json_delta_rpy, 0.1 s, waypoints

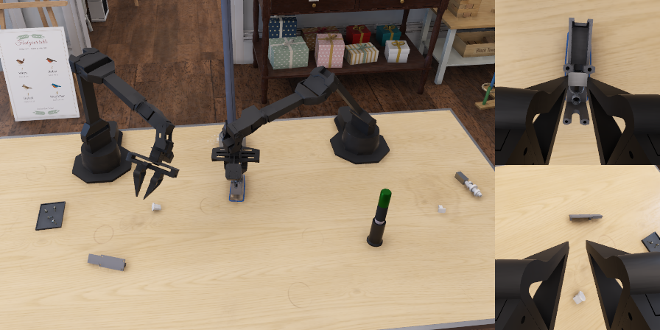R 410 -290 164, 52 -40 -75, -40 -89 20, 21. L 245 -4 75, -21 3 -98, 16 99 0, 20. Camera 1480 -94 1152, -76 8 -64, 10 99 0

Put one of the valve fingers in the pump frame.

{"right": {"position": {"x": -0.5, "y": -0.6, "z": -0.4}, "rotation": {"roll": -0.3, "pitch": -0.1, "yaw": 0.6}}, "left": {"position": {"x": -0.3, "y": 0.6, "z": -4.7}, "rotation": {"roll": 0.0, "pitch": 0.6, "yaw": -0.4}, "grip": 0.24}}
